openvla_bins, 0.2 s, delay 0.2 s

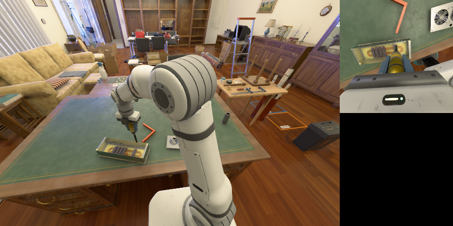R -212 90 642, -1 75 66, 98 15 -16, 33. Base. Camera 709, 0 -75 -66

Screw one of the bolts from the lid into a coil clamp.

126 129 127 128 128 127 0 128 128 128
